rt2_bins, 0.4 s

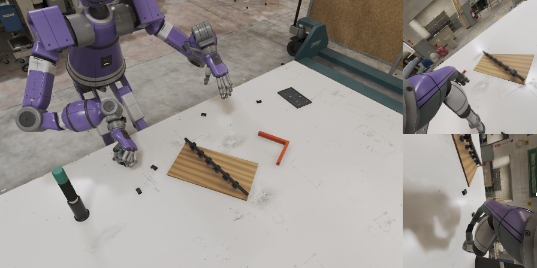R 506 -182 786, 31 -60 -74, 91 41 5, 9, tips 18 31 106, 18 64 107, 6 45 63, -10 43 56. L 500 262 948, 0 0 -100, -100 0 0, 96, tips 15 12 123, 21 -106 124, 4 -106 125, -13 -107 122. Base. Camera 1214 -354 1596, -57 44 -69, 61 80 1

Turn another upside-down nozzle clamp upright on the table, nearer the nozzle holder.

0 128 130 127 180 144 116 255 128 128 128 128 128 128 128 128 128 128 128 128 128 128 128 128 128 128 0 128 128 128 128 128 128 128 128 128 128 128 128 128 128 128
